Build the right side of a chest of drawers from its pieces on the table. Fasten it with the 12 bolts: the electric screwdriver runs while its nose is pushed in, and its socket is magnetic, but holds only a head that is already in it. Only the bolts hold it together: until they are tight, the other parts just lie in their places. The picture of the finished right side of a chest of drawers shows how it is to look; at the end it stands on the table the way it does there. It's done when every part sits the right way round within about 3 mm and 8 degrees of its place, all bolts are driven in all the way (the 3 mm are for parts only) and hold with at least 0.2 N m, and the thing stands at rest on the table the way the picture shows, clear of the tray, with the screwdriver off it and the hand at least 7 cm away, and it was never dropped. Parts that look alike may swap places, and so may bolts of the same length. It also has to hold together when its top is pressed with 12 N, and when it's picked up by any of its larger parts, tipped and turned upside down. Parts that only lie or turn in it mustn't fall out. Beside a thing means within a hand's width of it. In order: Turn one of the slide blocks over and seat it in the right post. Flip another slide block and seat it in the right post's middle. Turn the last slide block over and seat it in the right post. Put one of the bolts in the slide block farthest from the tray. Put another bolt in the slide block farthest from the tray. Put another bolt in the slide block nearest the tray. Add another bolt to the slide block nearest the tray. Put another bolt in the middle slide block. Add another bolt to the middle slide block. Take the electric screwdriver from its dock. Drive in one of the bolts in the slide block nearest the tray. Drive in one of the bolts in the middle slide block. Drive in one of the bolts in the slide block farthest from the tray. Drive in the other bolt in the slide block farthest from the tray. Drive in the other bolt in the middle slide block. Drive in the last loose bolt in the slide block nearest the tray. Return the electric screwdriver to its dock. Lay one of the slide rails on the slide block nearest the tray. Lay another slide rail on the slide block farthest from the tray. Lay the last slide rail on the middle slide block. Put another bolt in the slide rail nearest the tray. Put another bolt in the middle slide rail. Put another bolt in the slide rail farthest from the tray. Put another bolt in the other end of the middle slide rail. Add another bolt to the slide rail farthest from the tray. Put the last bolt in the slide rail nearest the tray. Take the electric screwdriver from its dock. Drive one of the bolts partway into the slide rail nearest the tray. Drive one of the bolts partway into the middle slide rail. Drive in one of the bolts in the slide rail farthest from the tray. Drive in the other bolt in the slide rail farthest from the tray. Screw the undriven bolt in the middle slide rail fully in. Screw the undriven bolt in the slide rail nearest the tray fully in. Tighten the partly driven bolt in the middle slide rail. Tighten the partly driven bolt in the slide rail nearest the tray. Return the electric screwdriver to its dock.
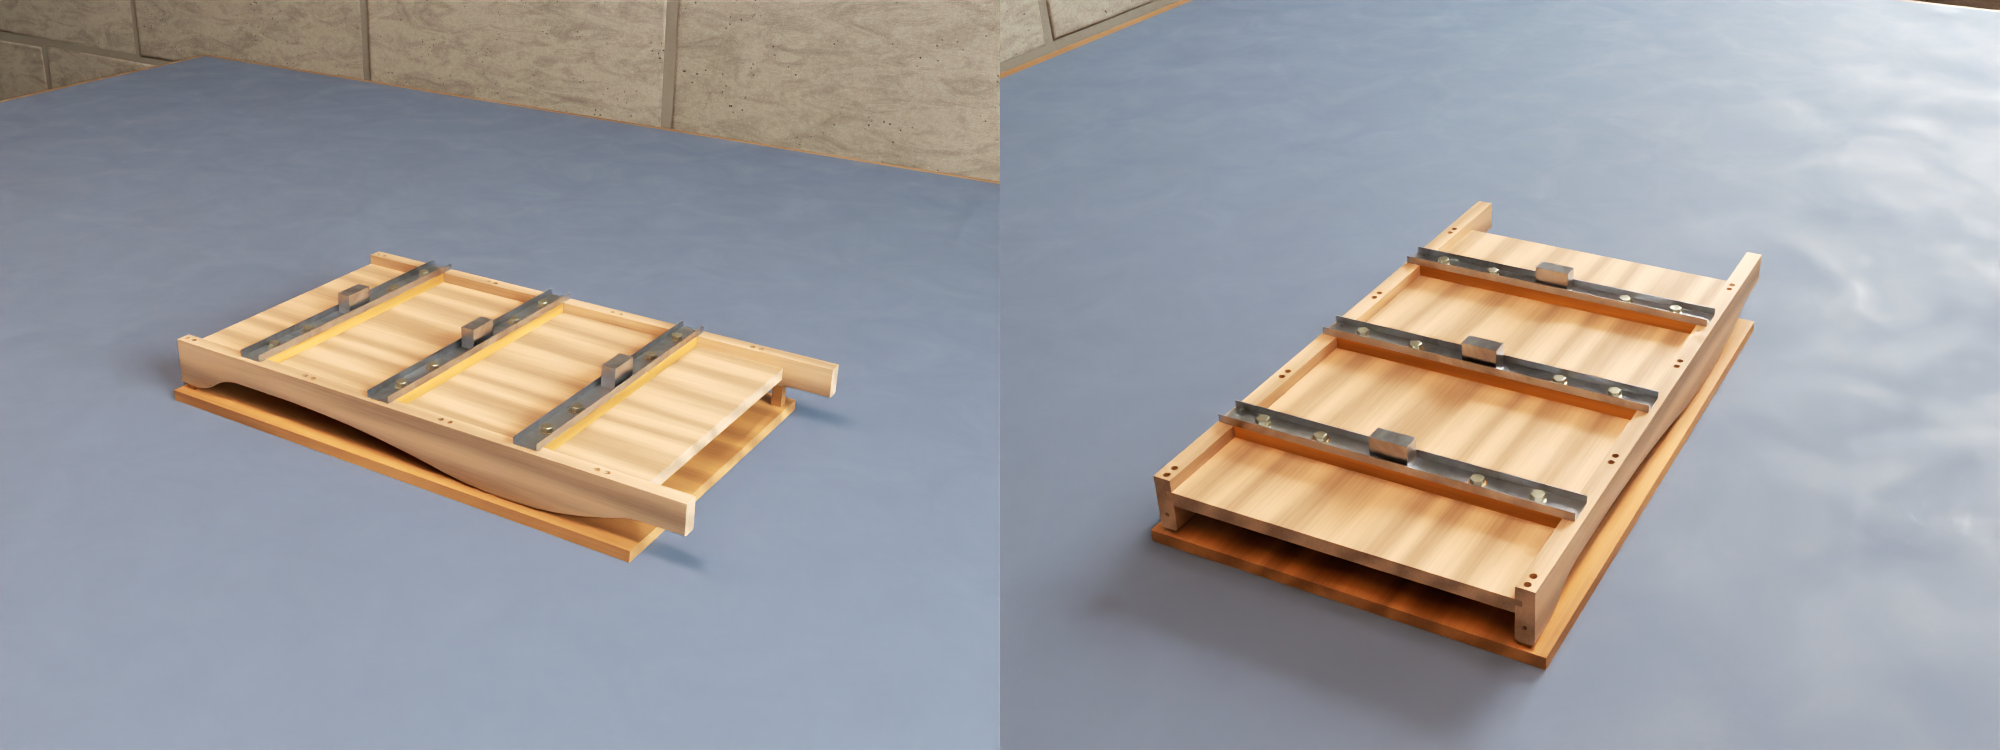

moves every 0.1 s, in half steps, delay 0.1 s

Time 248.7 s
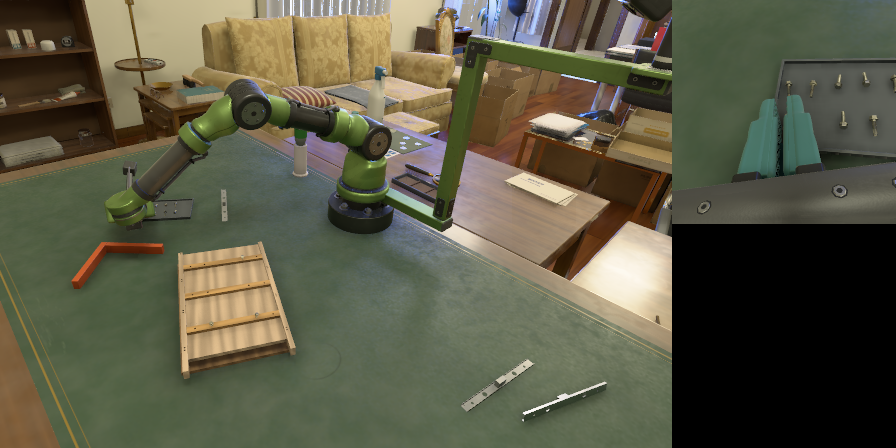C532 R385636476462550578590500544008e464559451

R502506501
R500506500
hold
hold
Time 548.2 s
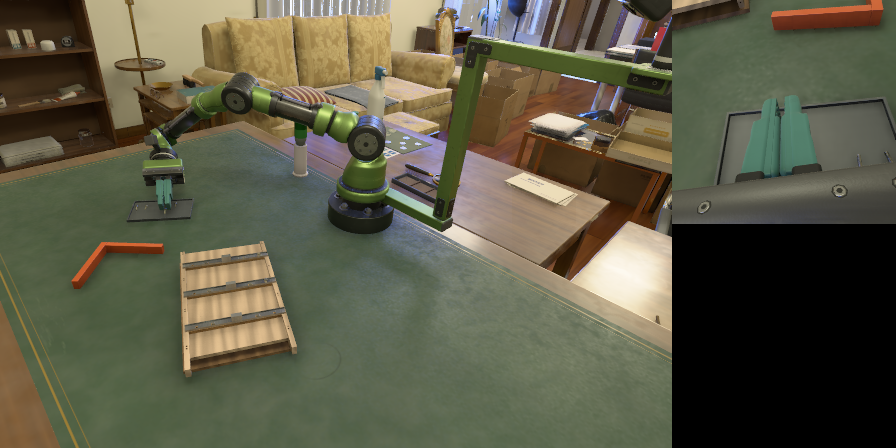C532 R403634478524545414404499473005e451567500

R536460424528498507500
R540464417530498508500
R541468415532498509500e564424399
R543474414533498508500
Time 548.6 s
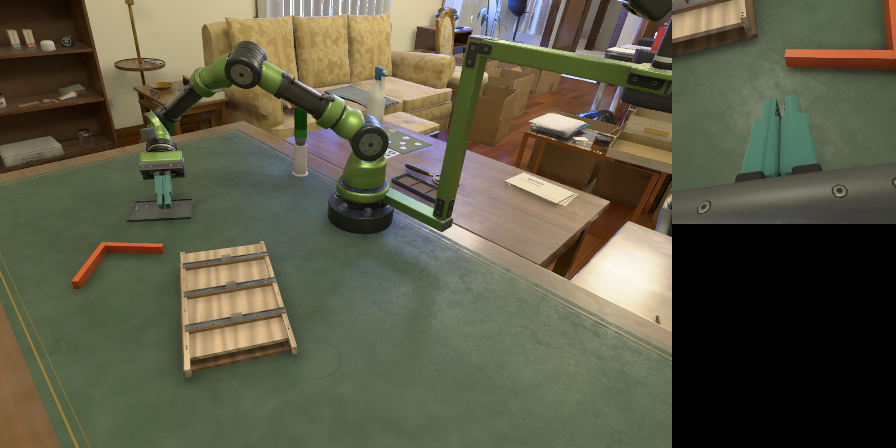C532 R411625462522562425404499472005e459547481

R543478414533498508500
R544480412532498509500
R544482410532498509500
R544486410530498508500
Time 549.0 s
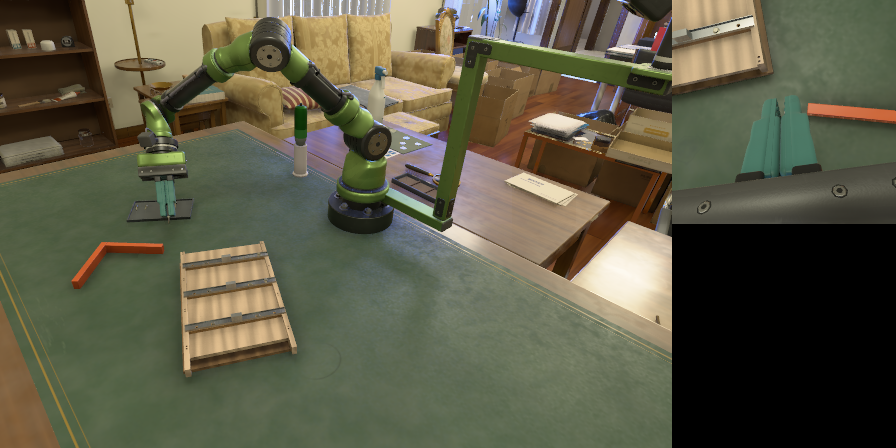C532 R421620443518580443404500471005e476534462

R543490411530498508500
R543492411531498511500
R541494410531498511500
R543496411530500508500e565514441
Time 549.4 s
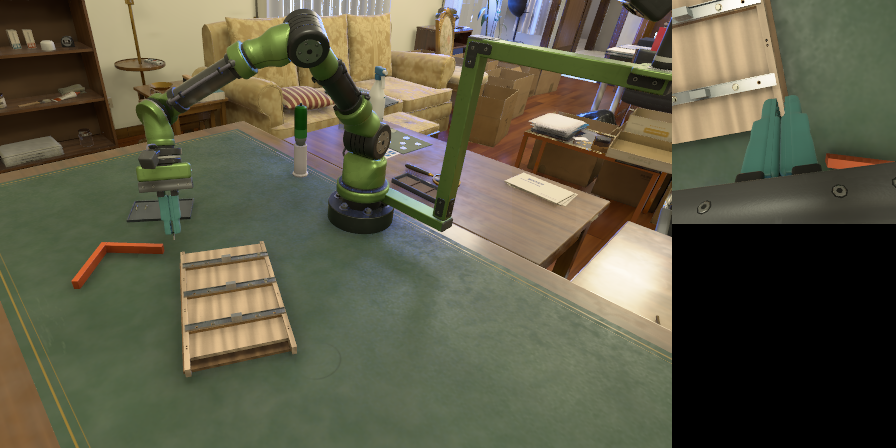C532 R430617423512592463405500469005e493529450

R544500412530500508500
R544504410531498511500
R544506410531498511500
R543508411532500509500
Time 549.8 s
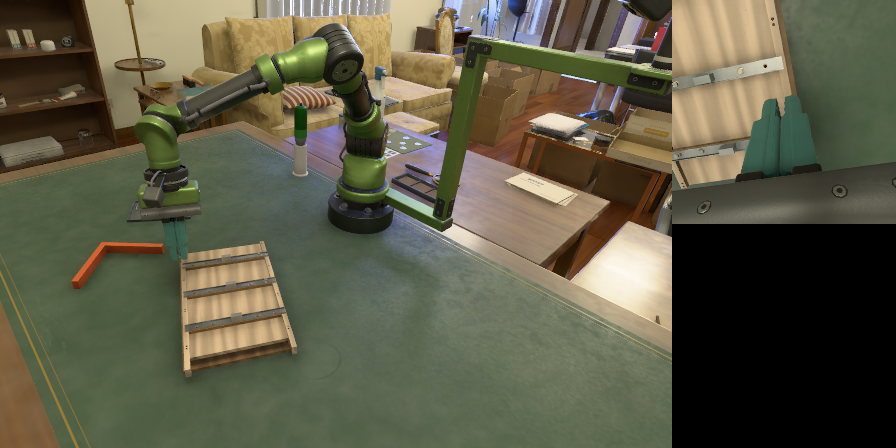C532 R440617403505599486405500469005e506534437

R542512413529500510500
R541516418527498509500
R537518429521498508500
R525516450511500504500
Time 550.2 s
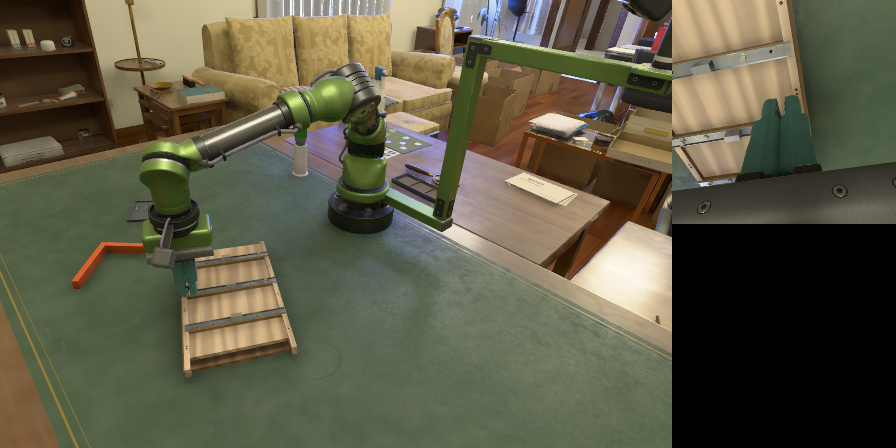C532 R449619384497600509405500468005e512547425

R514510471506500501500
R504504489
hold
hold
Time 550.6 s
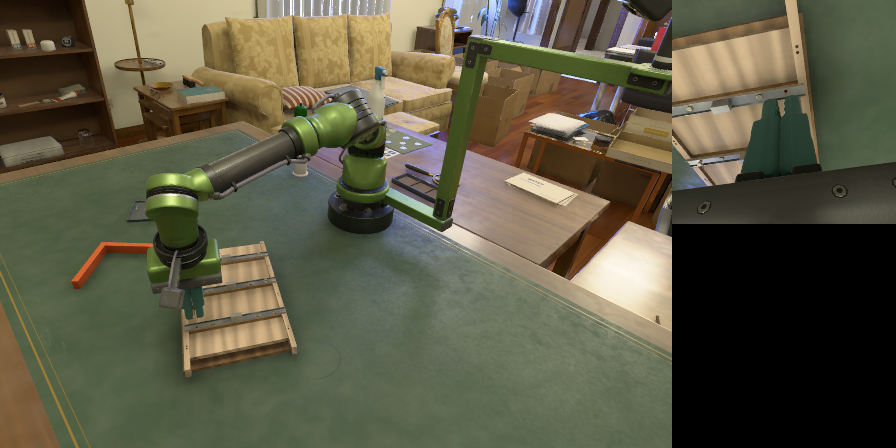C532 R453622377495599516405500468005e511554421

hold
hold
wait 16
R500508500
R500516500
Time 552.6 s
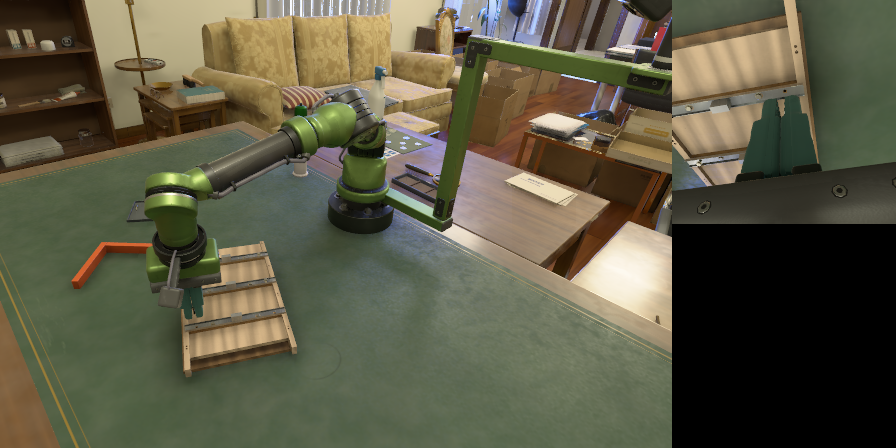C532 R453622377495599516405500468005e511554421

R500524500
R500530500
R500528500
R500516500
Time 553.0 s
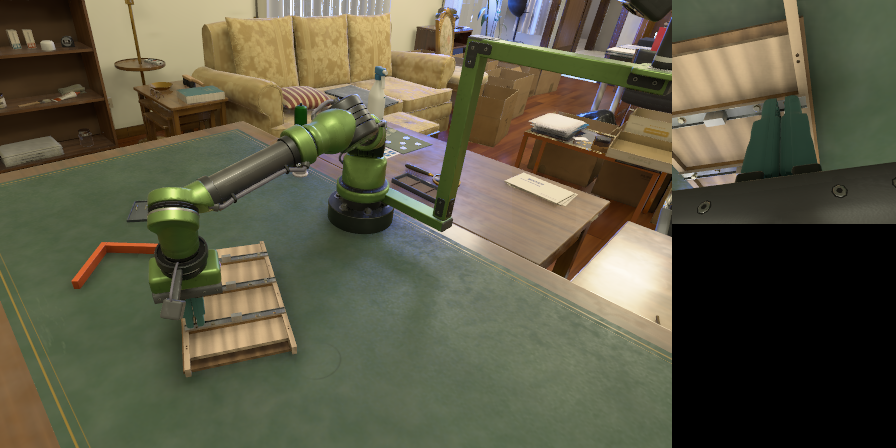C532 R453627377495599516405501468005e511556420

R500508500
R499506502
R499504502
R500502500
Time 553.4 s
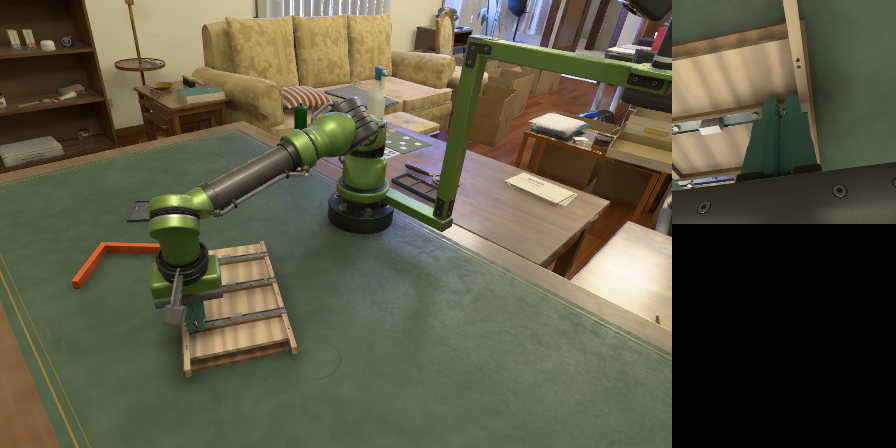C532 R452629377495599516405500468005e511557420

R501502498
R502502497
R503500499
hold
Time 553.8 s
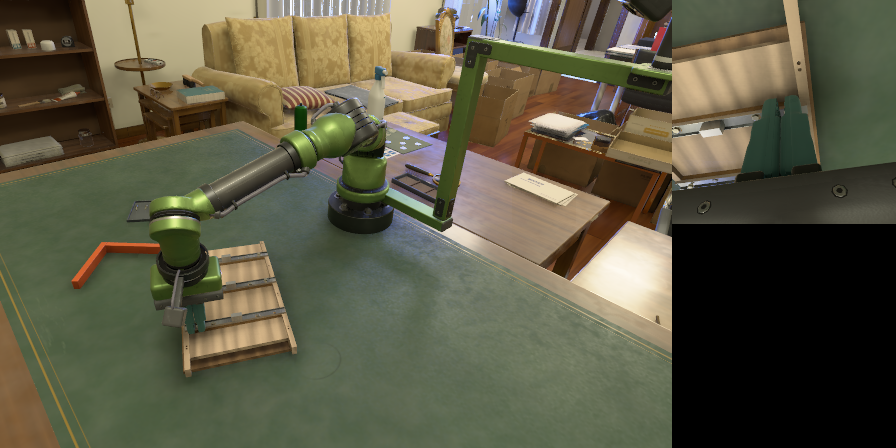C532 R453630377495599516405501468005e511557420

R499500502
hold
hold
R498500499
R498502499
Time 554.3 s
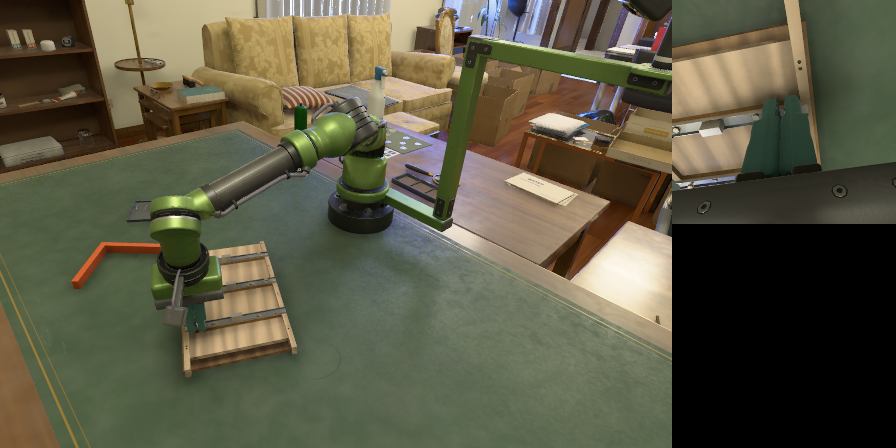C532 R453630377495599516405501468005e511557420

R500502500
R502502501
hold
hold
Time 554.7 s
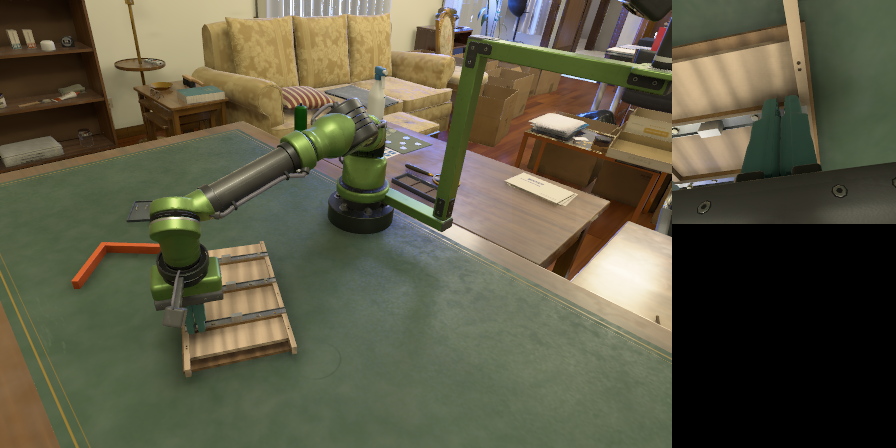C532 R453630377495599516405501468005e511557420

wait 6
R501502498
R499504497
R499504497
R501504498
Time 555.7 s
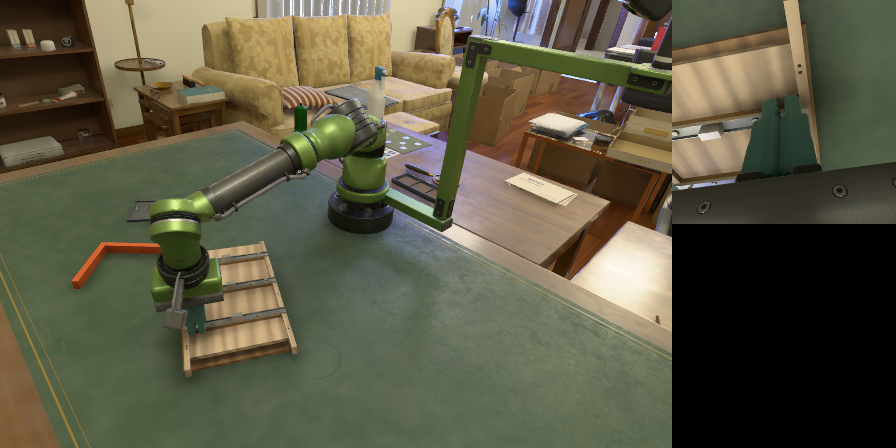C532 R453631377495599516405501468005e511558420

R501506498
R503506499
hold
hold
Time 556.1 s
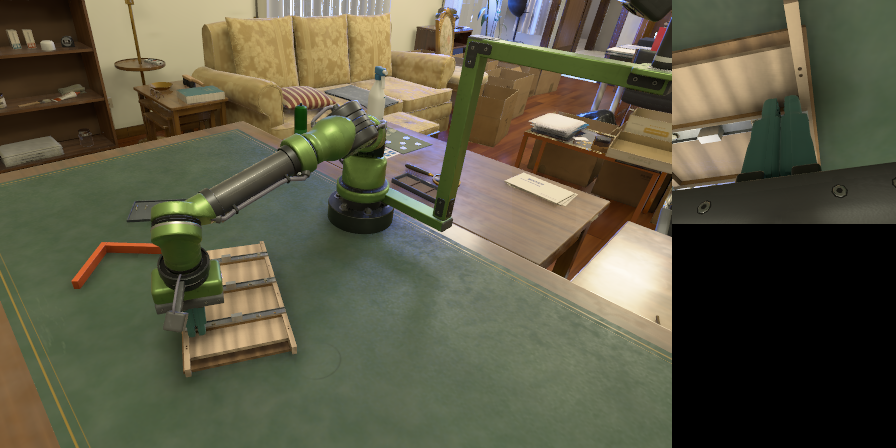C532 R453631376495599516405500468005e511558419

hold
hold
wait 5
R500504500500500500500
R499504502
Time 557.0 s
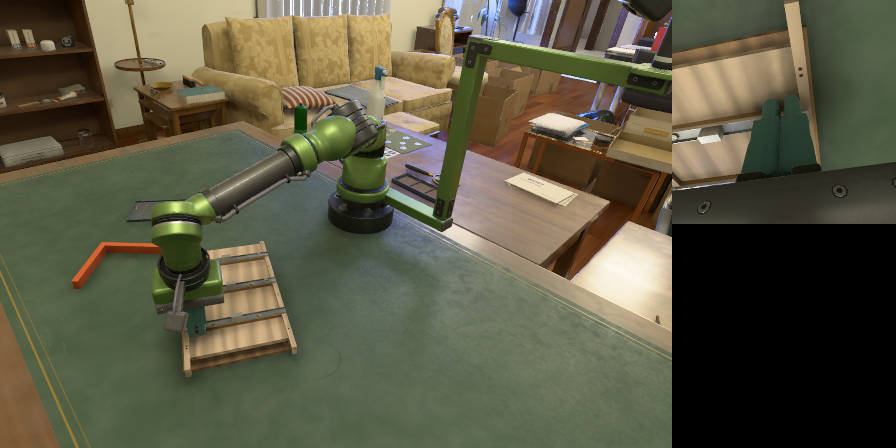C532 R453631376495599516405500468005e511558419

R498504503502500501500
R502504504504500500500
R501504503504500500500
R499504502
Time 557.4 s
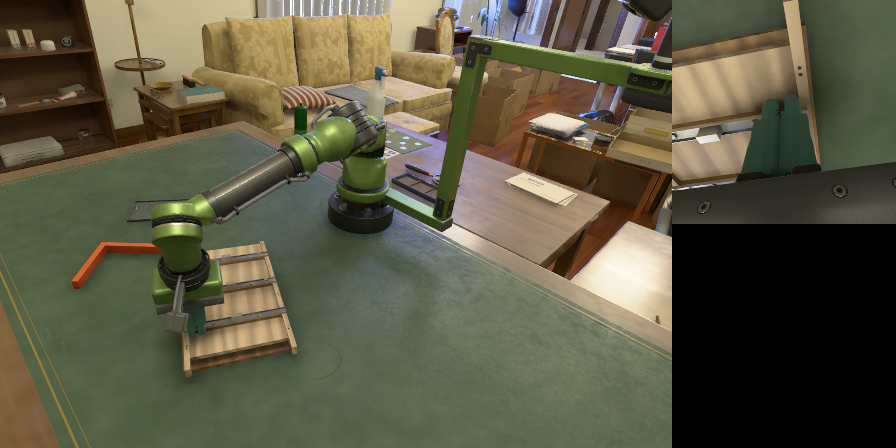C532 R453631377494598517405500468005e511559419

R498504503502500501500
R501504503502500501500
hold
hold
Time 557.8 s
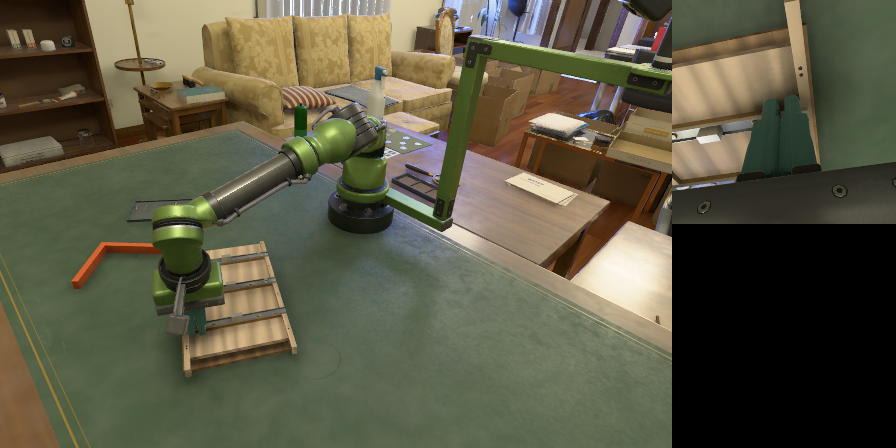C532 R453631377494598518405500467005e512559419

hold
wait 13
R499502502
hold
R500502500501500498514
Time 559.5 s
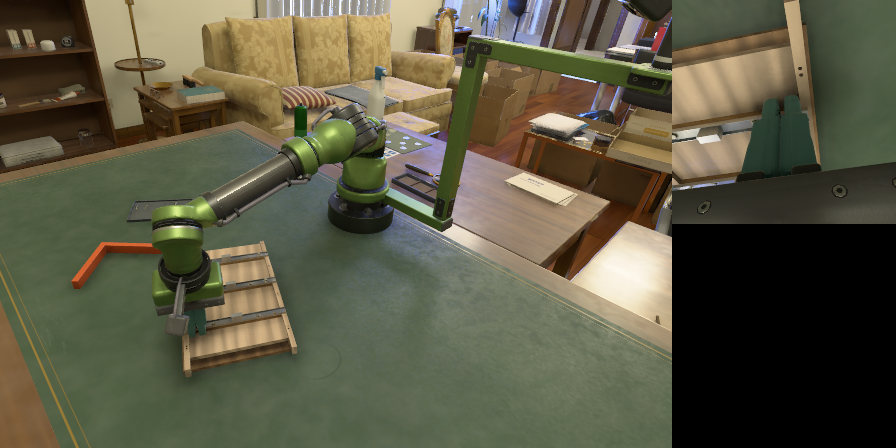C532 R453631377494598519405500468005e511559419

R500500500500500500505
hold
hold
hold
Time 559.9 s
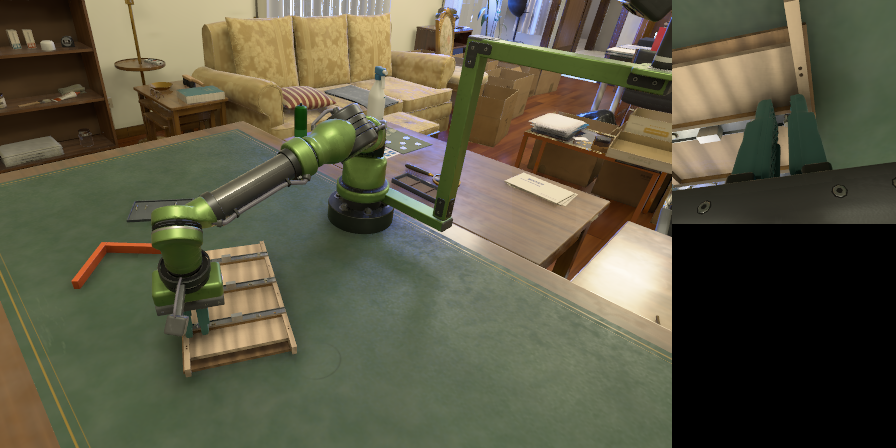C532 R453631377494598519405500468009e511559419

R500500500
R500498500
R500492500
R496484507
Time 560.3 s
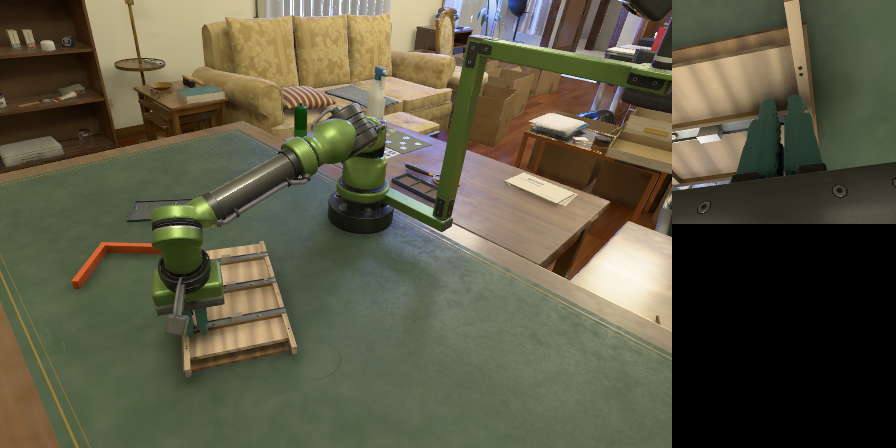C532 R453631377494598519405500468009e511559419

R488476521498500499500
R478474541495502497500
R467478564489504496500e501454522
R459484578484504495504
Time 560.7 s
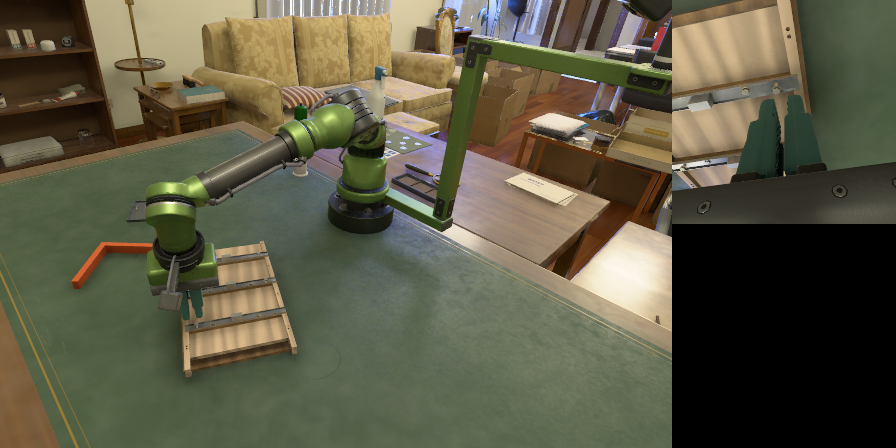C532 R449626383495599516405501469009e511554421

R456490583482504494500
R454494587481504493500
R453496588481504493500
R454496587481504496500
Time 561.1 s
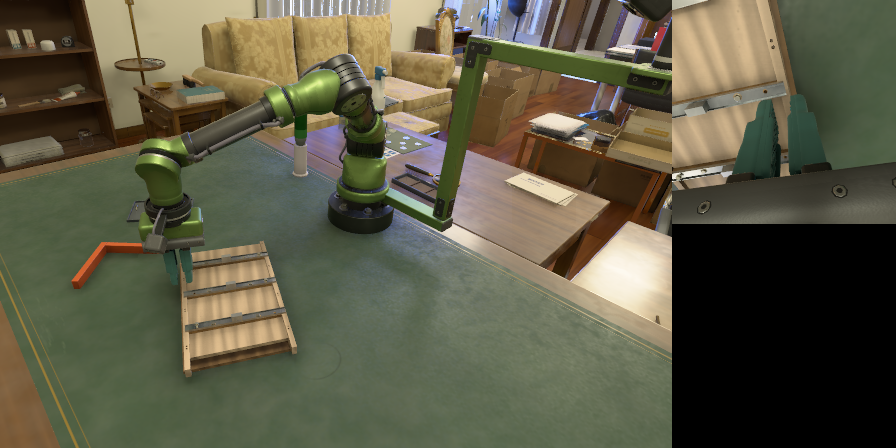C532 R439624402500600501404500471013e508543429

R454498587481506496500
R454500587481506493500
R452500586481504493500
R452500586481504496500
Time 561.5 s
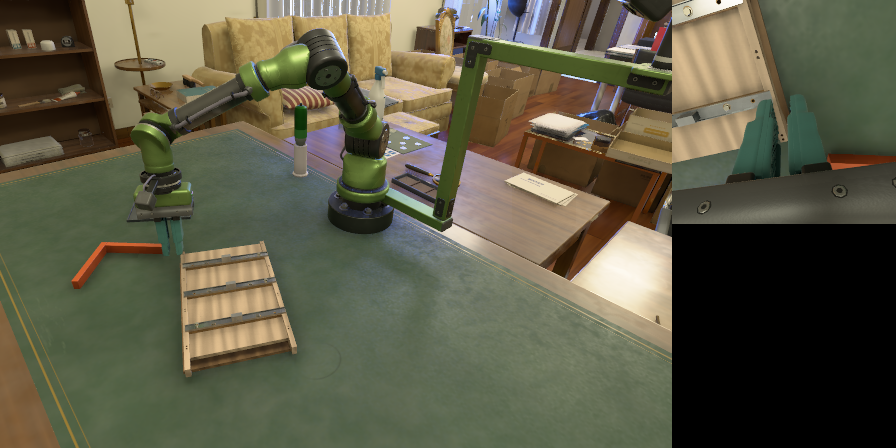C532 R429624421504599486403501475013e498536439

R454504587481504496500
R453504584480504495500
R452504586480506495500
R452506586481506496500e438516550
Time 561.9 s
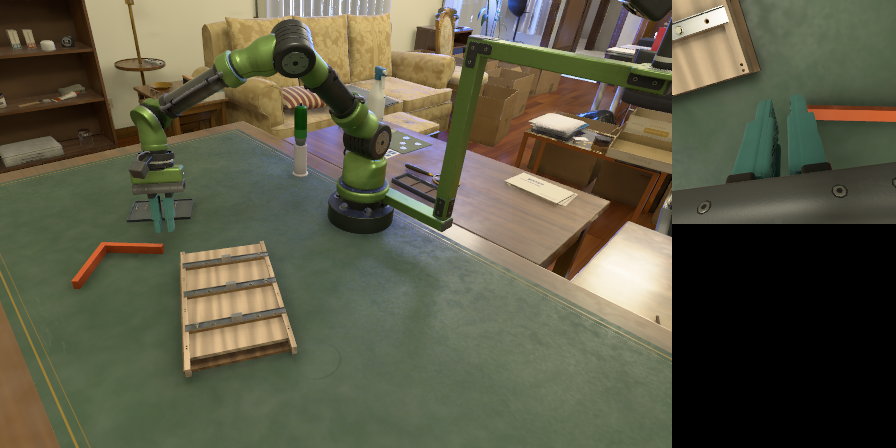C532 R418625440507596471402500478013e485534450

R451506587480504498500
R451506587479504497500
R453508588480504495500
R454510587481504496500
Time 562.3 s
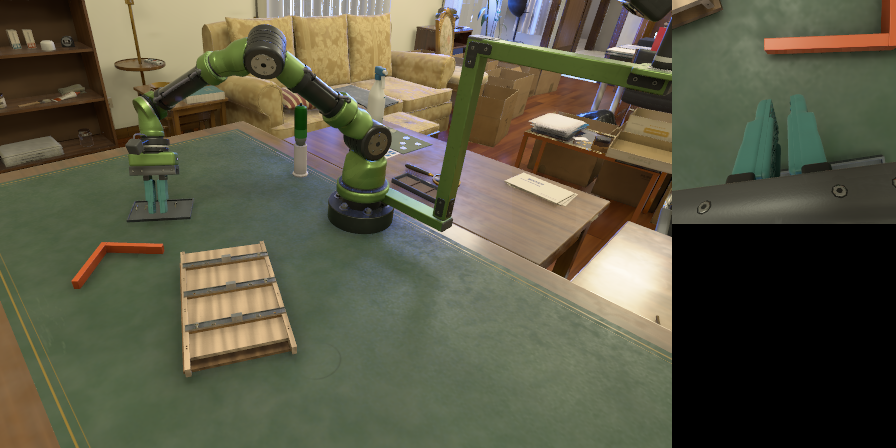C532 R407626459508590456402500482013e471538463

R452510586480506498500
R450510585479506497500
R452512586479506497500
R453514584480504498500
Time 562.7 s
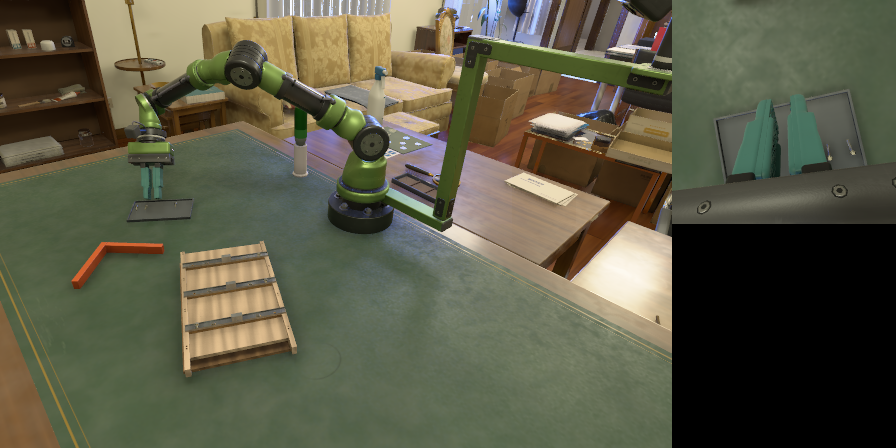C532 R397628478509582443401501485013e458548480

R455516580484504500500
R463514567488504500500
R475510546493502500500
R488506525
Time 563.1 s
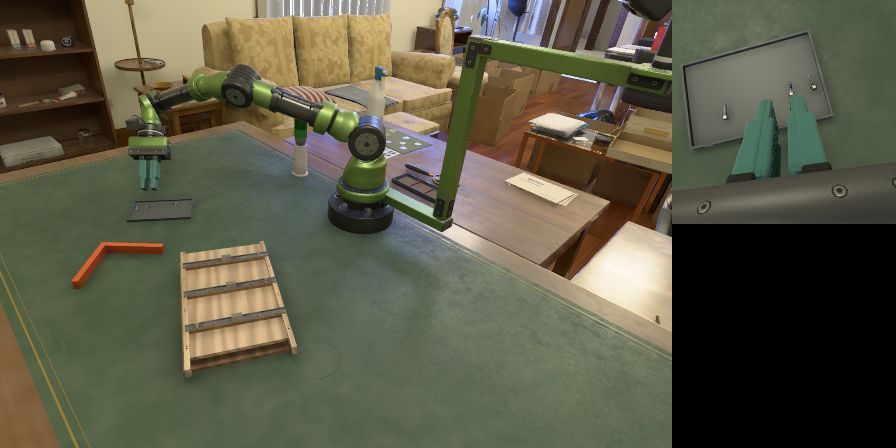C532 R388631494508575434401500488013e451564499

R495504509
hold
hold
hold
hold
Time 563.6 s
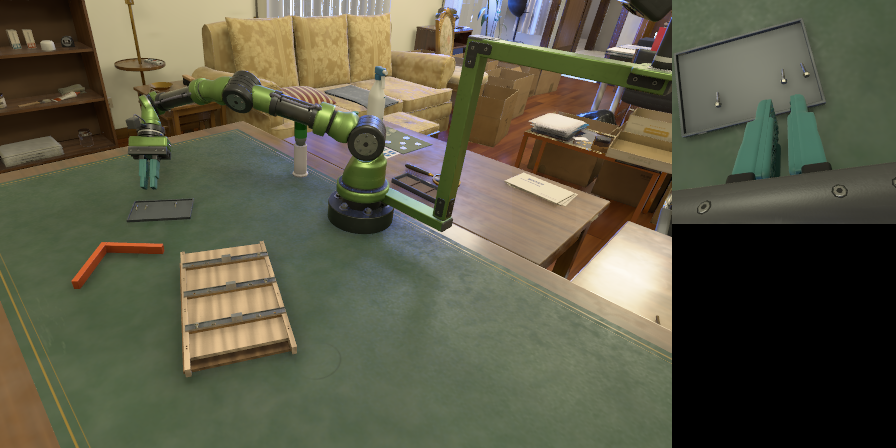C532 R387632496508574434401500488013e451568503

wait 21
R500500500498500499500
R499500497496502500500
R500500493491502499500
R500500488483502497500
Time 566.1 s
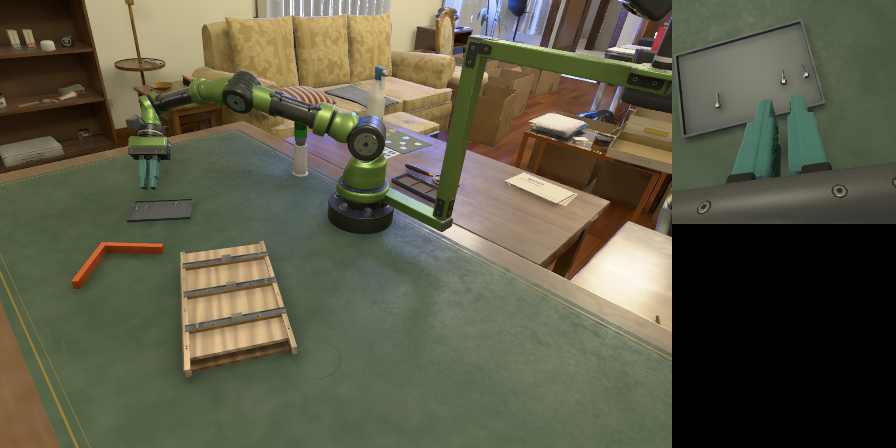C532 R387632496508573432401500488013e451569503

R502504485474502496500
R504506477470502496500
R504508474469502498500
R503510472470500499500
